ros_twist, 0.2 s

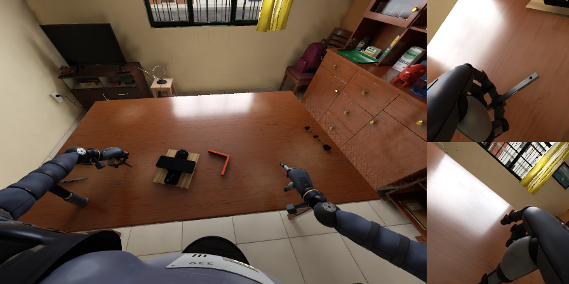R 471 -256 98, 48 13 -87, 84 24 49, 72, tips 15 -12 123, 15 105 123, 7 44 74, -10 40 66, -22 39 59. L 454 570 27, 0 0 -100, -95 31 0, 4, tips 18 -34 106, 18 -60 107, 6 -45 63, -10 -43 56, -22 -42 51. Base. Head 9 50. Camera 126 13 700, 63 10 -77, 16 -99 0

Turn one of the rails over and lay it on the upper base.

right_twist: {linear: {x: 0.002, y: 0.071, z: 0.111}, angular: {x: 0.29, y: 0.22, z: -0.15}}
right_gripper: {position: 0.070}
right_thumb: {thumb_x: -0.001, thumb_y: 0.012, thumb_z: 0.002}
right_index: {index_x: 0.000, index_y: -0.030, index_z: 0.005}
right_middle: {middle_x: 0.000, middle_y: 0.000, middle_z: 0.000}
right_ring: {ring_x: 0.000, ring_y: 0.000, ring_z: 0.000}
right_little: {little_x: 0.000, little_y: 0.000, little_z: 0.000}
left_twist: {linear: {x: -0.002, y: -0.020, z: 0.147}, angular: {x: -0.05, y: 0.04, z: 0.02}}
left_gripper: {position: 0.000}
left_thumb: {thumb_x: 0.000, thumb_y: 0.000, thumb_z: 0.000}
left_index: {index_x: 0.000, index_y: 0.000, index_z: 0.000}
left_middle: {middle_x: 0.000, middle_y: 0.000, middle_z: 0.000}
left_ring: {ring_x: 0.000, ring_y: 0.000, ring_z: 0.000}
left_little: {little_x: 0.000, little_y: 0.000, little_z: 0.000}
cmd_vel: {linear: {x: 0.000, y: 0.000}, angular: {z: 0.00}}
head: {pan: 0.00, tilt: 0.00}
